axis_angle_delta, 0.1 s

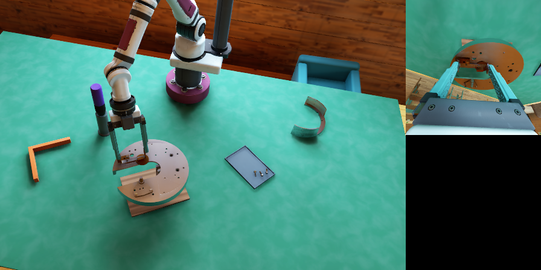R 439 -82 135, 30 18 -94, -51 86 0, 72. Camera 1067 175 1042, -63 -6 -77, -18 98 7

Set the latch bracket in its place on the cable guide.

position: 0.0 0.0 0.0; rotation: -0.74 -0.63 -0.23 0.1; gripper: 8.0
